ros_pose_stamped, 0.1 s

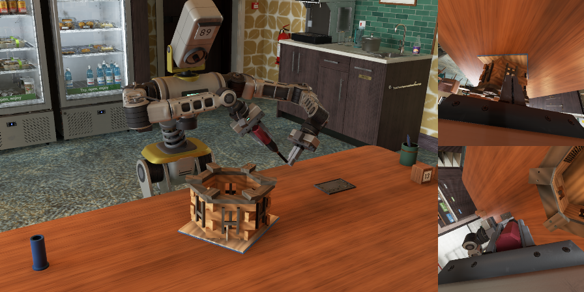R 459 86 296, 23 64 -73, -21 -70 -68, 30. L 443 221 175, 6 -65 -76, 100 8 1, 2. Base. Camera 1688 -857 827, -80 49 -34, 52 85 1
right_pose: {position: {x: 0.4586, y: 0.0857, z: 0.2959}, orientation: {x: -0.920, y: 0.140, z: -0.069, w: 0.360}}
right_gripper: {position: 0.0296}
left_pose: {position: {x: 0.4425, y: 0.2209, z: 0.1750}, orientation: {x: 0.636, y: 0.690, z: -0.233, w: 0.257}}
left_gripper: {position: 0.0016}
base: {forward: 0.0000, left: 0.0000, turn_left: 0.000}

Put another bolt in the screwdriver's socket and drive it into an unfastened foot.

right_pose: {position: {x: 0.4577, y: 0.0858, z: 0.2963}, orientation: {x: -0.916, y: 0.199, z: -0.042, w: 0.346}}
right_gripper: {position: 0.0000}
left_pose: {position: {x: 0.4428, y: 0.2193, z: 0.1753}, orientation: {x: 0.633, y: 0.691, z: -0.229, w: 0.263}}
left_gripper: {position: 0.0000}
